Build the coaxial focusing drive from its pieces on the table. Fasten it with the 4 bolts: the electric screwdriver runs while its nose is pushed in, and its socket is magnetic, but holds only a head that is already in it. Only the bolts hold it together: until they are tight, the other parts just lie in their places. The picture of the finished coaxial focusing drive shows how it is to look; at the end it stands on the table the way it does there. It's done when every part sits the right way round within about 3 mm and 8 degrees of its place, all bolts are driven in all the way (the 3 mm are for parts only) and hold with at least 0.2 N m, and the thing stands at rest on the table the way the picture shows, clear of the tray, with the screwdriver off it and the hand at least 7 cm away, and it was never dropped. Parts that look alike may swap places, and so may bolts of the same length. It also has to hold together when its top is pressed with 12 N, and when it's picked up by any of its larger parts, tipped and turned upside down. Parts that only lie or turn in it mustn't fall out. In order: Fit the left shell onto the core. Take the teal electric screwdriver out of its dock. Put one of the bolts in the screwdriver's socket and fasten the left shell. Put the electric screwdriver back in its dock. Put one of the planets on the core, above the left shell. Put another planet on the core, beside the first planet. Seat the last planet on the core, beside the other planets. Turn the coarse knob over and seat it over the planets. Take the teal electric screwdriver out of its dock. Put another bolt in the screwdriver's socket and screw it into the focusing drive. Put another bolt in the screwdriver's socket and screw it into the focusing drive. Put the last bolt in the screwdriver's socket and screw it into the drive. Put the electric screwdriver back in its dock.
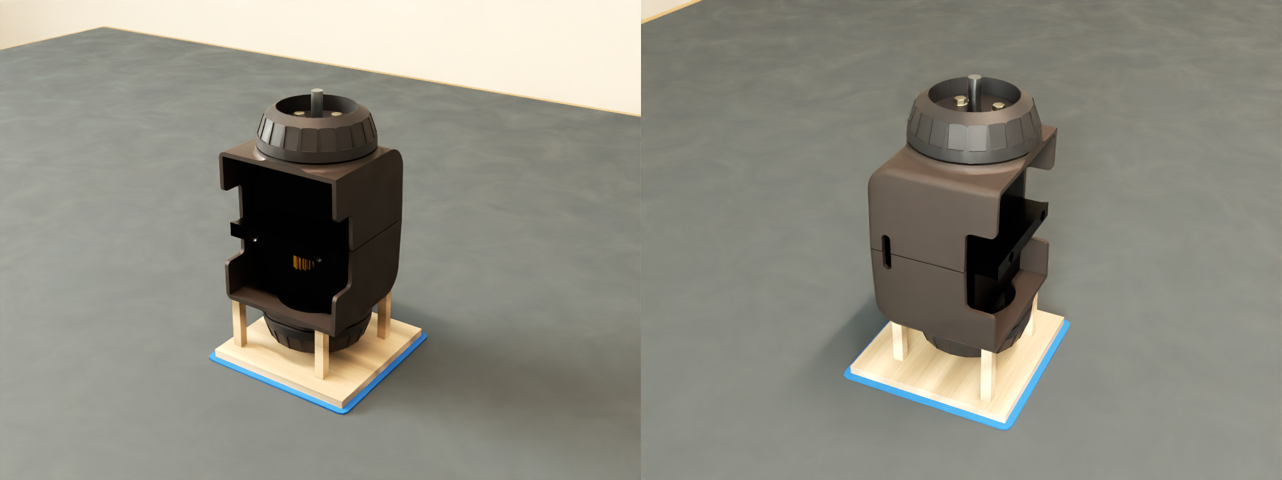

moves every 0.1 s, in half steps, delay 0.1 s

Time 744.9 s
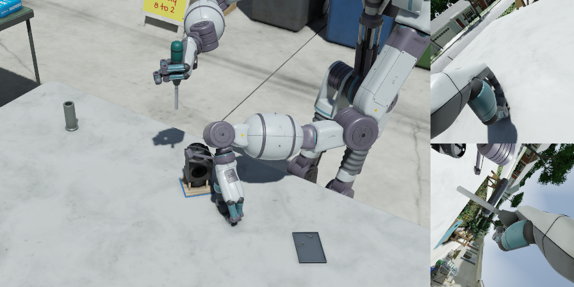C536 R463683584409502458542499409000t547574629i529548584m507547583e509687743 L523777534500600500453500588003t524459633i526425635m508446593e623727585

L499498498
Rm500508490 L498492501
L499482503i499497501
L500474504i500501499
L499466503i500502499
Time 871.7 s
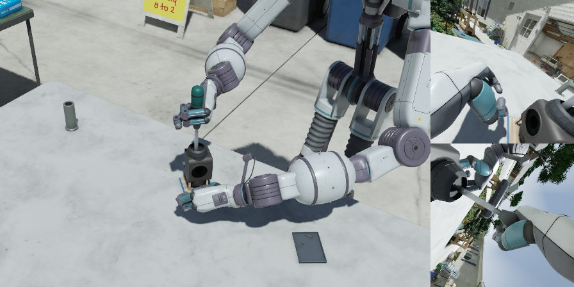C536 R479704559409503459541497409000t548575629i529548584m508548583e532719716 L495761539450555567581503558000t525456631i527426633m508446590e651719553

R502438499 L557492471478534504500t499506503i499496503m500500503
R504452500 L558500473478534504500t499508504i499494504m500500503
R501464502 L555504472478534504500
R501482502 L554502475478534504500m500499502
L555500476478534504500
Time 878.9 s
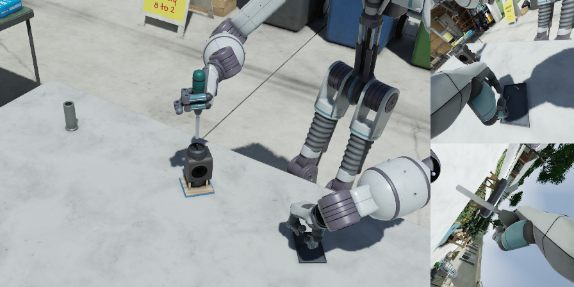C536 R480692559409502458541497409000t548575629i529548584m508547583e525714715 L576767504500600500549500413004t524459633i527424635m508446592e682695527

hold
hold
Rm500508490
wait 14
L499502503
Rm500508491 L497518504500494500500
L495534504500492500500
L497538504500494500500
L498528501
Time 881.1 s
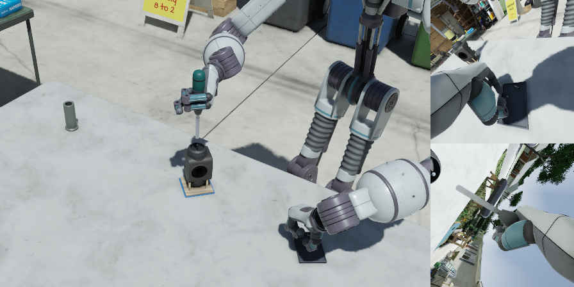C536 R480692559409502458541497409000t548575629i529548584m508548583e525714715 L575772505500600500552500414004t524459633i527424635m508446592e682696528

L500520500
L500514500
L502510499
L501506497
Rm500508490 L504504494
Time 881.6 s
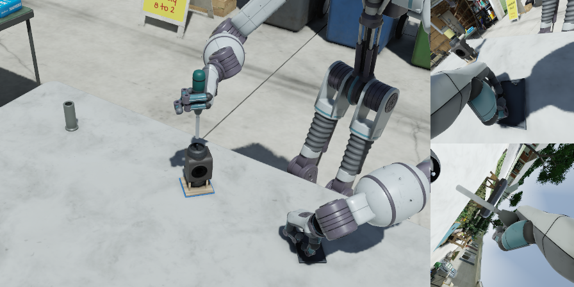C536 R480691559409502458541497409000t548575629i529548584m508548583e525714715 L575776504500600500552500414004t524459633i527425635m508446592e680698529

L506504489
L508504485i499499501
L508504485
hold
hold
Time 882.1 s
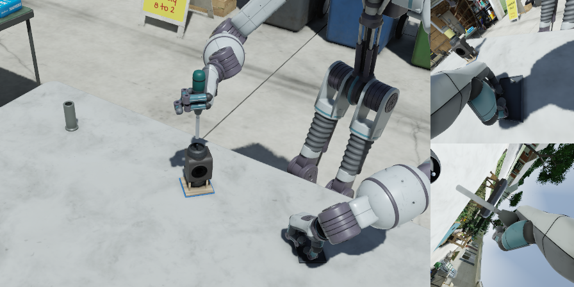C536 R480692559409502458541497409000t548575629i529548584m508548583e525714715 L576776502500600500552500414004t524459633i526424635m508446593e680697529

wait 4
Li500500501
hold
hold
hold
L502502499
hold
hold
Ri501508489 L502504499t500499500i500501500
hold
Lt500497499i500503499m500500498
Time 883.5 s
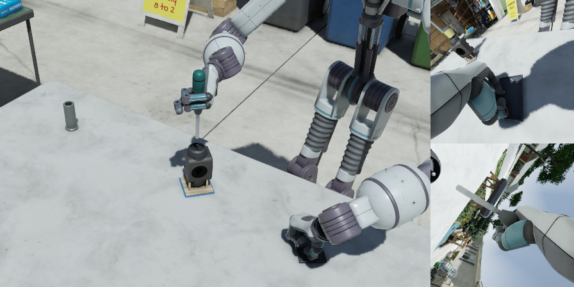C536 R480692559409502458541497409000t548575629i529548584m508548583e525714715 L576776502500600500552500414003t524459633i527425635m508446593e680697529

Lt501495498i501505498m500501496
Lt501495498i501505498
Rm500507489 L500502500m500500496
Lt500497500i500502500m500500496
Lt499503502i499497503m500500503
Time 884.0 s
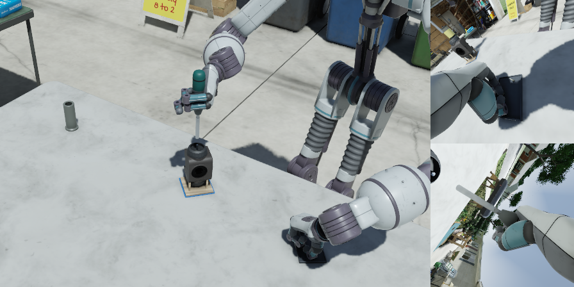C536 R480692559409502458541497409000t548575629i529548584m508547583e525714715 L577776502500600500552500414000t525453631i528430633m509446587e680697529

L500502500t499502502i499497503m500500506
Lt500501501i500499501
Li500499501
L499504503
Lt500499500i500500501
Rm500508490 Lt500496500i500503501
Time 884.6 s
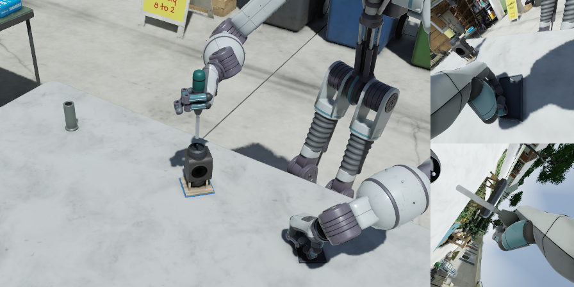C536 R480692559409502458541497409000t548575629i529548584m508547583e525714715 L577776502500600500552500414000t524454633i528430634m509446592e680697529

L500504500i500503501
Lt500496500i500504501
Lt500500499i500500501
Lt500498498i500502499m500500498
Lt500496498i500503498m500501496
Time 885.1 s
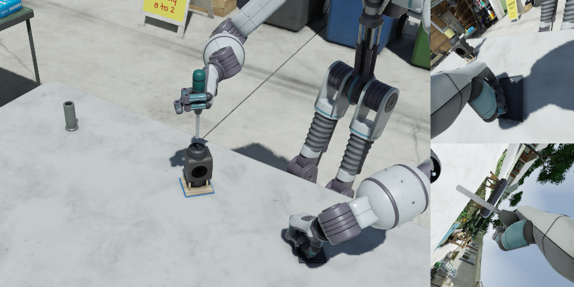C536 R480692559409502458541497409000t548575629i529548584m508547583e525714715 L576776502500600500552500414000t524451633i528433635m509446592e680698529

Lt500497499i500502499
Lm500500496
L502502499m500500496
L500498500
L500490500m500499498
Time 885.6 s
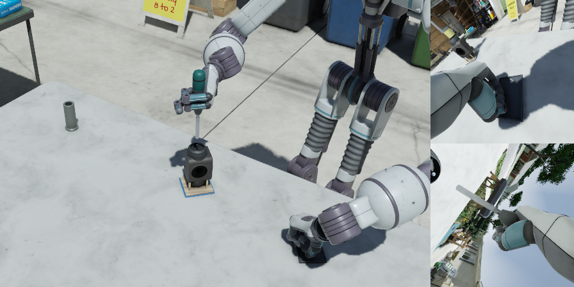C536 R480692559409502458541497409000t548575629i529548584m508547583e525714715 L576776502500600500552500415000t524450632i528433634m509446586e680698529

L500482500
L499478498m500499499
L500480500
L501480502
L503480501
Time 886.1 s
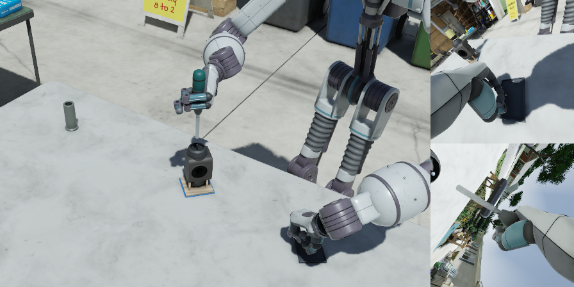C536 R480691559409502458541497409000t548575629i529548584m508547583e525714715 L576772502500600500552500414000t524450632i528433635m509445584e681696528

L503486501
hold
Rm500508491
hold
hold
Ri501507489
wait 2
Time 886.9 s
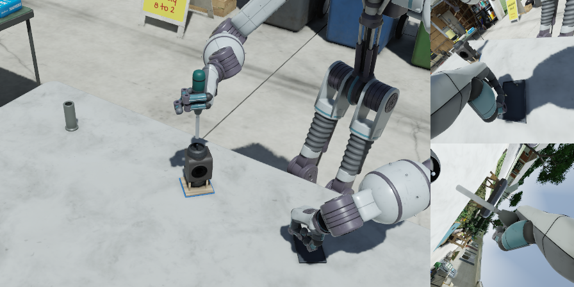C536 R480692559409502458541497409000t548575629i529548584m508548583e525714715 L576770502500600500552500414000t524450632i528433635m509445584e682695527

hold
hold
hold
Rm500508490
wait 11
Lt501499500
hold
hold
Rm500507489 Lt500498499
hold
hold
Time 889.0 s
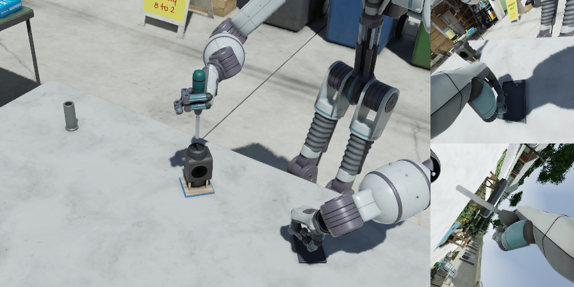C536 R480692559409502458541497409000t548575629i529548584m508548583e525714715 L576770502500600500552500414000t525450632i528434635m509445584e682695527

hold
Li500503499m500500499
Lt501497499i501504498m500500498
Lm500499497
Lt501496498i501504498m500499497
Lt500496498m500499497
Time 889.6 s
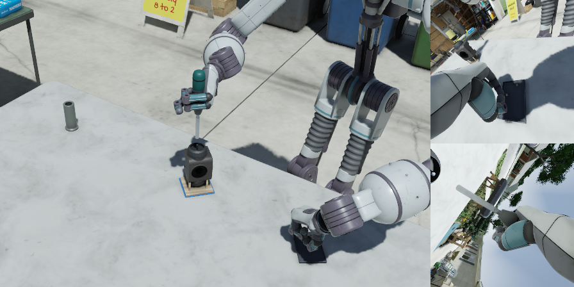C536 R480692559409502458541497409000t548575629i529548584m508547583e525714715 L576770502500600500552500414000t525450633i528434635m509445582e682695527

Rm500508490
hold
Lm500500499
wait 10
R505500491 L500492500
R512502474499498498500 L501480497
R518506454499496498500 L496464497502496499500e504482489
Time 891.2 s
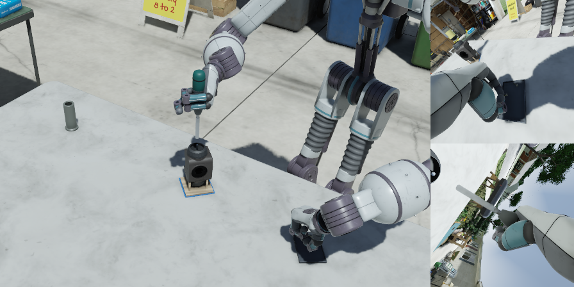C536 R480692558409502458541497409000t548575629i529548584m508547583e525714715 L576769502500600500552500414000t525450633i528434635m509444579e682695527

R524510438502494499500m500508491 L489454501506490495500
R528510427502494499500 L478438504512484488500
R529514425501494497500 L469428510516480482500
R532512426501494497500 L463418511518476478500
R534506427499494498500 L460414510518474478500
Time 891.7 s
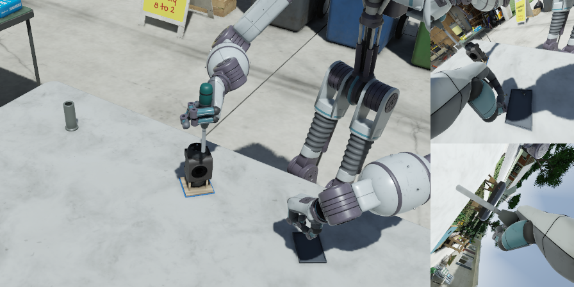C536 R486694543411501455545497411000t548575629i529548584m508548583e528717701 L573756503507599507560501420000t525450633i528434635m509444579e679691524

R531502435499494498500 L460414510518474478500
R525504449501494497500 L463418511518476478500
R512500470 L462426513519476480500
R506500489m500508490 L460442514517478483500
L462460513517480485500
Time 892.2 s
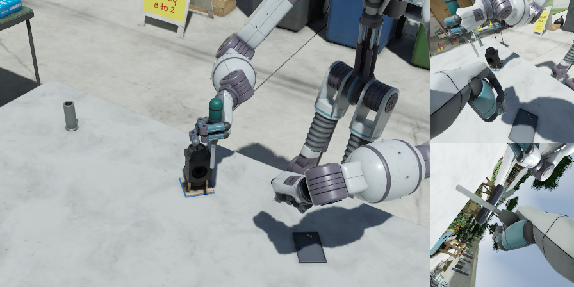C536 R492696528413501451549497413000t548575629i529548584m508548583e531718688 L564735506522594526576500435000t525450633i528434635m509444579e668687521

L468476508520478486500
L471488509523476487500
L470496507525474486500e477504502
L467498509527474487500
L466500512527472487500
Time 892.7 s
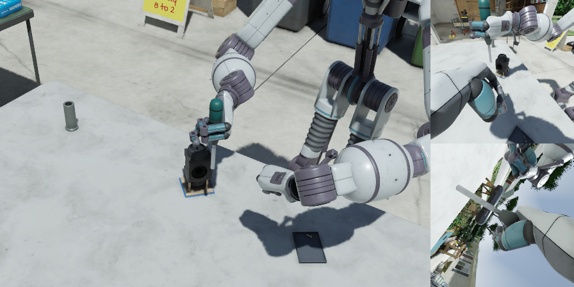C536 R492696528413501451549497413000t548575629i529548584m508548583e531718688 L555729510526584547588499452000t525450633i528434635m509444579e660687521

L465502514527472487500
L462504513525472486500
L464506512525472488500
L467506511527474492500
L470506512529474495500
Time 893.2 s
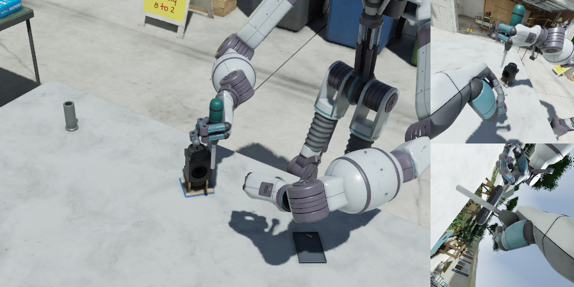C536 R492696528413501451549497413000t548575629i529548584m508548583e530718688 L546729514521567571597497474000t524450633i528434635m509444579e654690524

L470504512530472497500
L469504514530472497500
L468506513530472497500
Rm500507489 L467508513528472498500
L467512515529472500500
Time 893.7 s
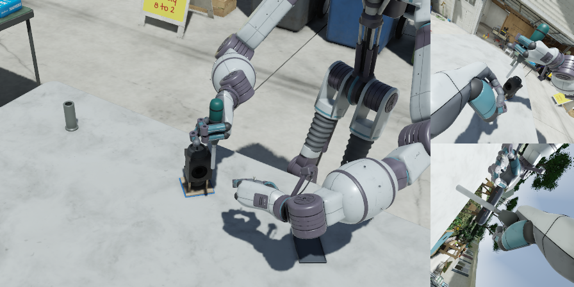C536 R492696528413501451549497413000t548575629i529548584m508548583e530718688 L537729518505546589600497496000t524450633i528434635m509444579e653697530

L469516519531472501500
L470520516530472504500
L468524517529472504500
L465526514528472507500
L464532517528472509500
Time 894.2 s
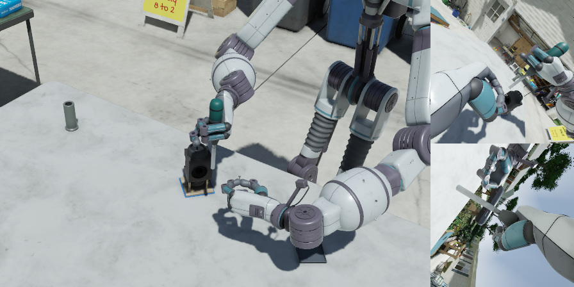C536 R492696528413501451549497413000t548575629i529548584m508547583e530718688 L528732522482522596598496519000t524450633i528434635m509444579e654708538

L466536522529472511500e500548557
Rm500508490 L470536525528472509500
L471534522528472509500
L473526522526474508500
L473518528520480506500
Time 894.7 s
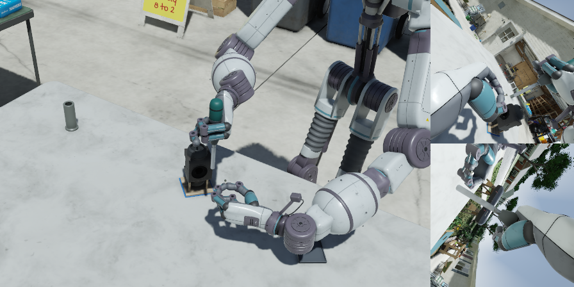C536 R492696528413501451549497413000t548575629i529548584m508547583e530718688 L518739526459496591591495540000t524450633i528434635m509444579e653719552

L474502534511488504500t501495498
L475492540
L477488541
L481490535
L487492524
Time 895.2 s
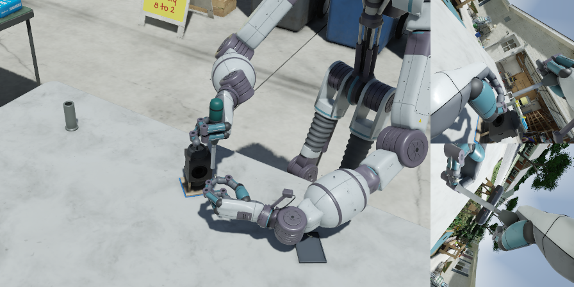C536 R492696528413501451549497413000t548575629i529548584m508547583e530718688 L511739534451487586587494548000t524450633i528434635m509444579e653725562

L492494511
L497498504
L500498500
hold
hold
hold
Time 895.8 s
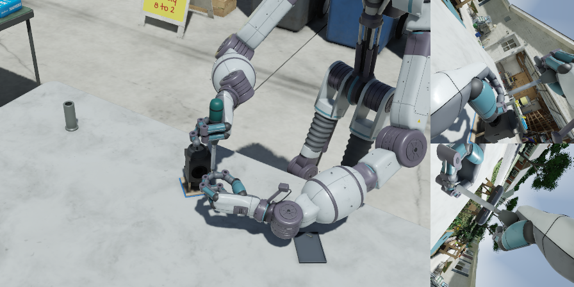C536 R492696528413501451549497413000t548575629i529548584m508547583e531718688 L510738537451487586587494548000t524450633i528434635m509444579e653726563

hold
hold
Rm500508491
hold
hold
hold
hold
hold
Rm500508490
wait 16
Rm500507489
hold
hold
hold
hold
hold
Rm500508490
hold
hold
hold
hold
hold
hold
hold
hold
hold
hold
hold
L500500500503500501500
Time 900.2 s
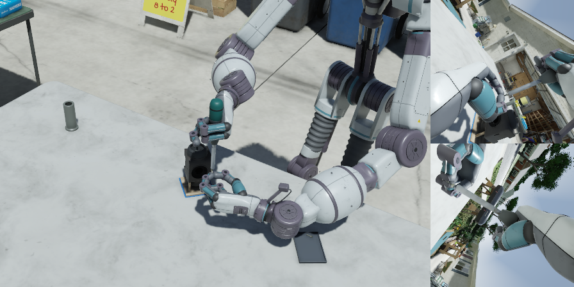C536 R492696528413501451549497413000t548575629i529548584m508547583e531718688 L510738537451487586587494548000t524450633i528434635m509444579e653726563

L502498499506500499500
L504498500506500499500
L504498498504500500500
hold
hold
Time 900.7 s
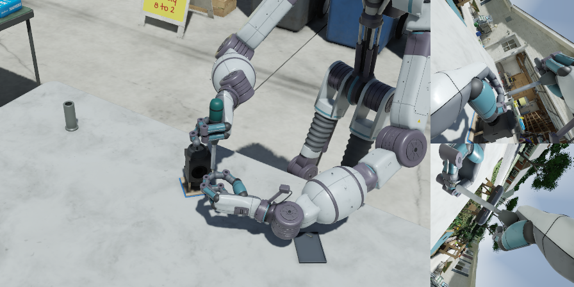C536 R492696528413501451549497413000t548575629i529548584m508547583e531718688 L510738537451483586587492548000t524450633i528434635m509444579e653726564

hold
hold
Rm500508491 L501500502
hold
hold
hold
hold
Rm500508490
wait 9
Ri500507489
hold
hold
hold
Ri501507489
hold
hold
hold
Rm500507489
hold
hold
Ri501507489
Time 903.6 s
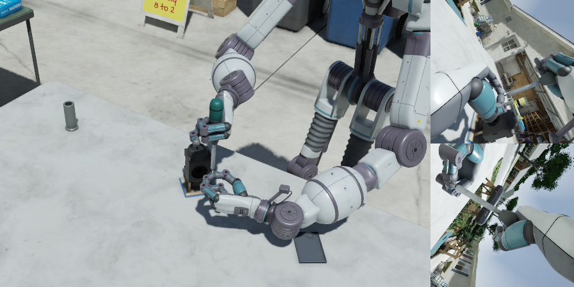C536 R492696528413501451549497413000t547575629i529548584m508547583e531718688 L510738537451483586587492548000t524450633i528434635m509444579e653726564

hold
Rm500508490
hold
hold
hold
hold
hold
hold
hold
hold
Ri502507489
hold
hold
Ri501507489
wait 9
L500498500
L500494500
Rm500508491 L500492500
Lt502495497
L501496502
Ri500507489 L501496502
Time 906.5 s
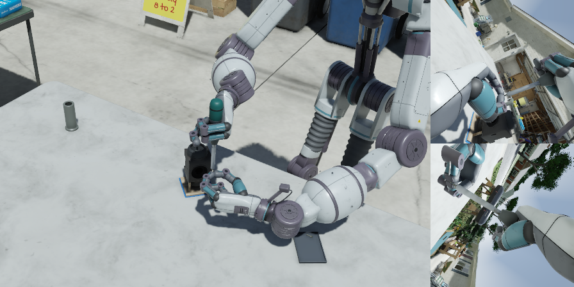C536 R492696528413501451549497413000t548575629i530548584m508548583e531718688 L510737537451483586587492548000t525450633i528434635m509444579e653726564

Rm500508490 L500494500
L500494500
L500494500
L500494500t501495497
Ri501507489 L500492500
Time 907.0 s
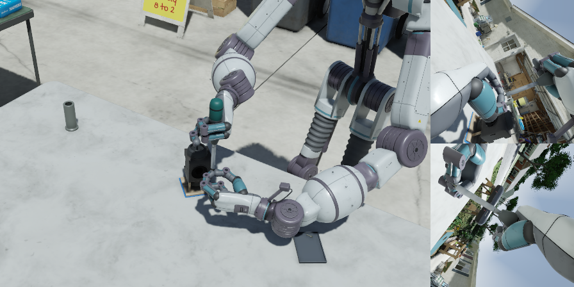C536 R492696528413501451549496413000t547575629i529548584m508548583e530718688 L510736537451483586587492548000t525450633i528434635m509444579e654726563

L500492500
L500492500
L500492500e507496492
L500490500
L500488500
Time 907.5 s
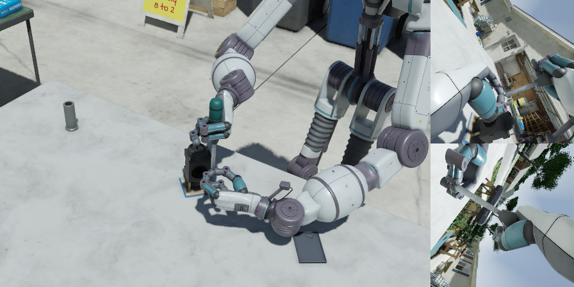C536 R492695528413502451549496413000t547575629i529548584m507548583e530717688 L510735537451483586587492548000t525450633i528434635m509444579e654726563

L500488500
L500488500
L500490500
Ri502507489
hold
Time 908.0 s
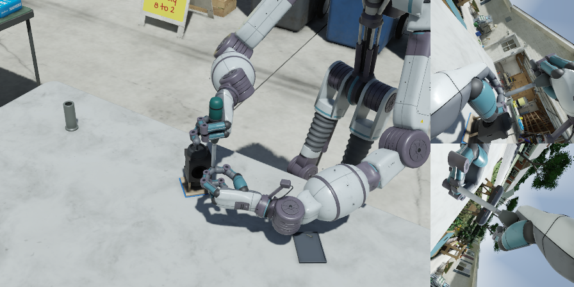C536 R492695528413503451549496413000t547575629i529548584m507548583e529717687 L510733537451483586587492548000t525450633i528433635m509444579e655726562

Lt503496498
L499498498t502498499i500502499m500501501
L500500500m500501503
L500504500m500501504
L500506500
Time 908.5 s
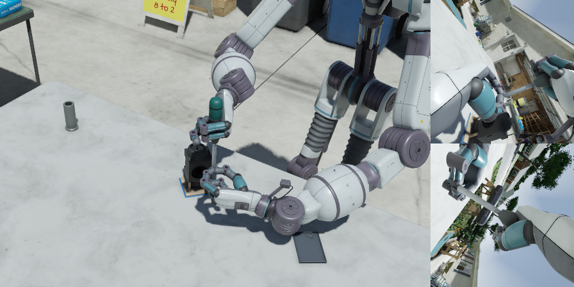C536 R492695528413503451549496413000t548575629i530548584m508548583e530717687 L510733537451483586587492548000t523449632i528434635m509445580e655726562

L500506500t503498500m500500502
hold
Ri501507489m500507489 Lm500500501
hold
hold
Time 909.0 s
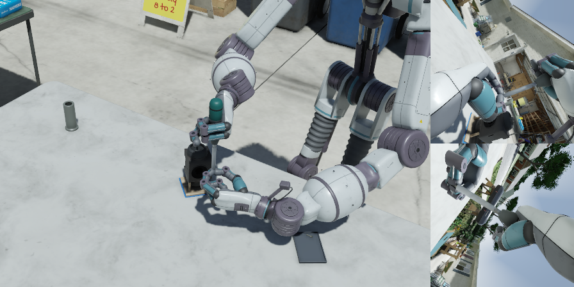C536 R492696528413502451549496413000t548575629i530548584m508548583e530718688 L510735537451483586587492548000t523449632i528434635m509445583e654726562

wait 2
Li501503498
Rm500508490
Ri500507489
hold
L502496499497500495500
L502496499497500488500
L504494498497500484500
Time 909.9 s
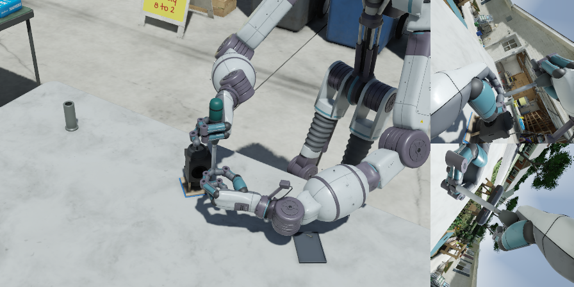C536 R492696528413502451549496413000t547575629i529548584m508547583e530718688 L510735537451485586587490548000t524449632i528434635m509445584e655726562

L502496499496500482500
Ri501507489 L502496499495500480500
L502496499496500482500
L502496499496500486500
L502494499
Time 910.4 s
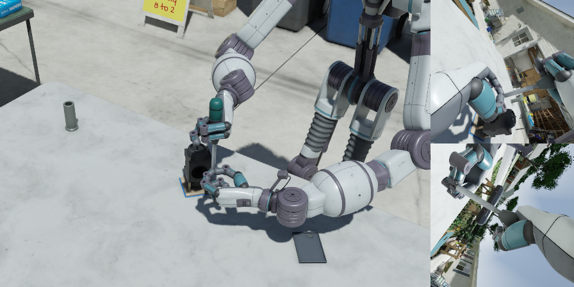C536 R492696528413502451549496413000t547575629i529548584m508547583e530717688 L510735537449495586585478548000t524449632i528434635m509445584e661722555

L500492500
L500490500i500504498
L500490500
L499490498
Ri502507488 L501492497i501503498
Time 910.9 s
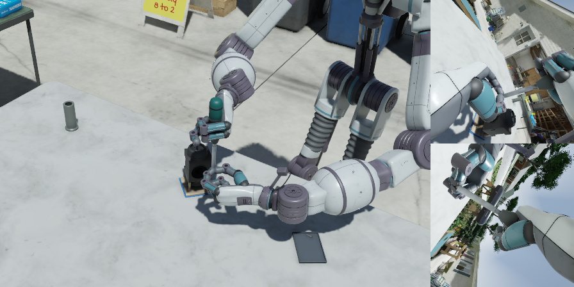C536 R492695528413502451549496413000t547575629i529548584m508547583e530717688 L511733537449497586584477549000t523449632i528434636m509445584e663720553

hold
L500494500
hold
Rm501508491 L500498500
Ri501507489 L500502500i500504498
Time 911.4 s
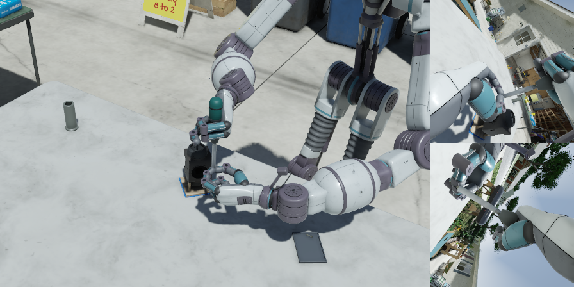C536 R492695528413503451549496413000t548575629i530548584m508547583e529717687 L511733537449497586584477549000t522449633i528434636m509445584e663720552

L500506500
L500504500
Rm500508490 L500502500
hold
hold
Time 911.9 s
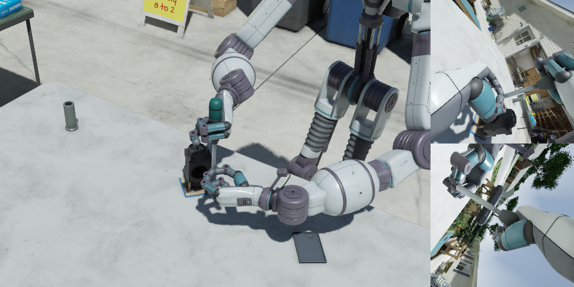C536 R492696528413502451549496413000t548575629i530548584m508548583e530717688 L510734537449497586584477549000t523449633i528434636m509445584e662721553

hold
Rm500508490
hold
L500498500
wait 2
L500500500
L500502500m500500499
L500506500
L500508500t503498499i501502498
L500510500
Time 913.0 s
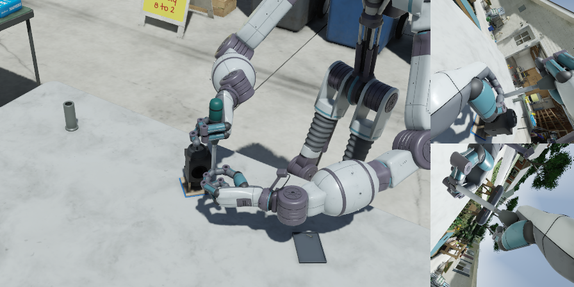C536 R492696528413502451549496413000t548575629i530548584m508548583e530718688 L510735537449497586584477549000t523449633i528434636m509445583e662721553

Ri500507489m499508490 L500512500t502499499
Lm500500501
L503504501t501499500i500502499
Ri501507489
Rm500508490 L503502501m500500501
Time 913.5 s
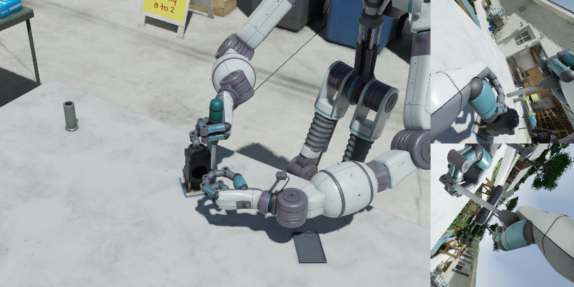C536 R492696528413501451549497413000t547575629i529548584m507548583e531718688 L510737537449497586584477549000t525450633i528434635m509445583e661721554

L500500500
hold
Lm500500501
Rm501508490
L501500502
Lt500499500i500501500
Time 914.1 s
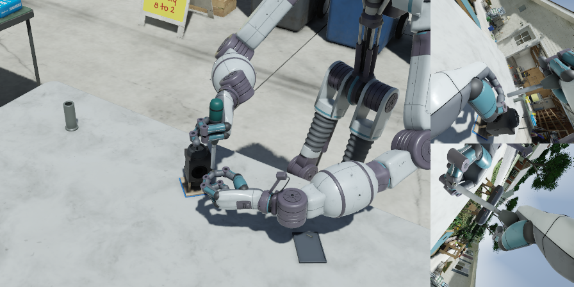C536 R492696528413501451549497413000t547575629i529548584m508548583e530718688 L510737537449497586584477549000t525450633i528434636m509445585e661721554

Ri501507489 Lt500501500i500499500m500500499
L500500500
Lt500502500i500499500
Lt500504500i500496500m500500503
Lt500507500i499493500m500500506
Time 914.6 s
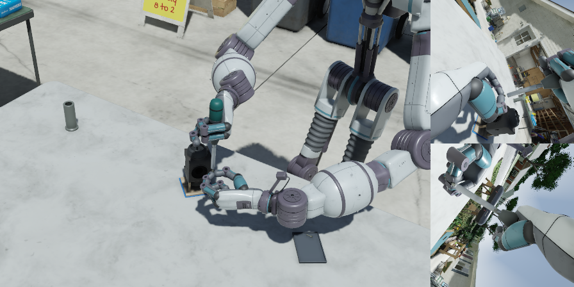C536 R492696528413501451549497413000t547575629i529548584m508548583e530718688 L510737537449497586584477549000t525451633i528433636m509445584e661721554

Lt500510500i499491500m500500506
Rm500507489 Li499492500m500500505
Li499495500
hold
Lm500500501
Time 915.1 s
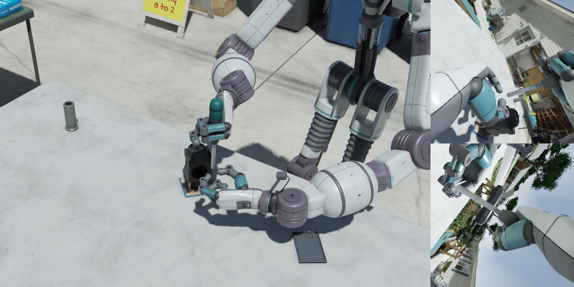C536 R492696528413501451549497413000t547575629i529548584m508547583e530718688 L510737537449497586584477549007t525461633i526422636m509446592e661721554

hold
hold
hold
Rm500508490
hold
Ri502507489
hold
hold
Ri501507489
Rm499508490
hold
hold
Rm500508490
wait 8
Ri501507489
hold
hold
hold
hold
hold
hold
Rm500508491
hold
hold
hold
Ri500508489
Rm501508490
hold
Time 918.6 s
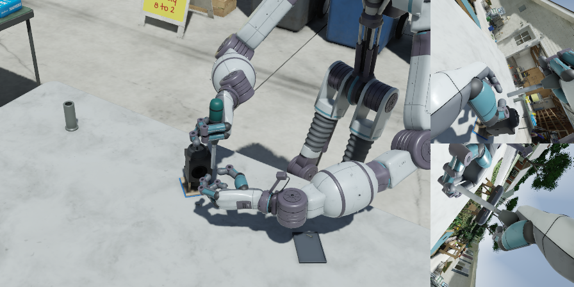C536 R492696528413501451549497413000t547575629i529548584m508548583e530718688 L510737537449497586584477549008t525462633i526421636m509446593e661721554

hold
Ri501507489m500508490
hold
hold
hold
hold
hold
hold
Ri501507489
hold
hold
hold
Rm500507489
hold
hold
hold
hold
hold
Ri502507489
Rm500508490
hold
hold
Ri501507489
hold
hold
hold
hold
hold
hold
hold
Ri501507489
hold
hold
hold
Ri500508489
hold
hold
hold
hold
Ri501507489
hold
hold
hold
hold
Ri501507489
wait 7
Ri502507489
hold
hold
hold
